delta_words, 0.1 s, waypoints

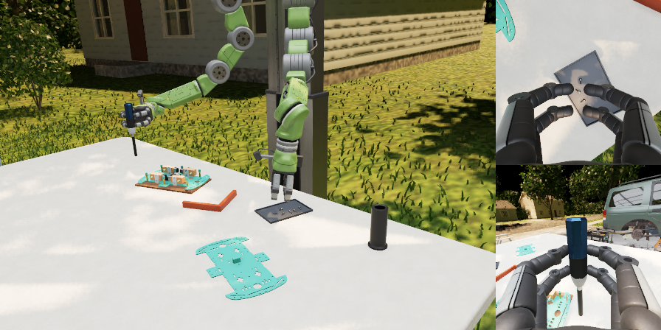R -453 331 1506, -15 1 -99, -99 2 15, 21, tips 18 -19 145, 18 18 144, -18 18 145, -18 -18 145. L 67 493 1099, -15 99 0, 4 0 100, 13, tips 18 14 130, 18 -14 130, -18 -14 130, -18 14 130. Base. Camera 550, -2 33 94, 100 5 0

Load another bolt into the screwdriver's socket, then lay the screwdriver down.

R left 40 up 2 away 24 cw 7 close 15t500523489i500465480m500464479r500536480 L right 0 tipaway 0 close 1t500500501i500500500m500500500r500500500 B500500500
